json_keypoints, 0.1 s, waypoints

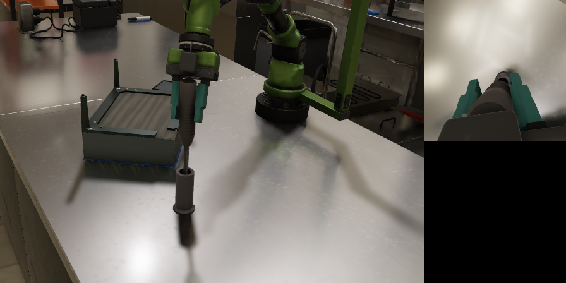R 544 340 226, 30 32 -90, 70 -71 -2, 37. Camera 977 1098 604, -49 -75 -44, -85 52 5
{"arm": {"points": [508.9, 301.1, 334.1, 524.4, 359.7, 226.7, 564.2, 319.5, 225.5]}}

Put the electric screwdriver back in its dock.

{"arm": {"points": [509.4, 301.2, 305.7, 527.8, 356.1, 198.0, 561.1, 322.9, 197.0]}}
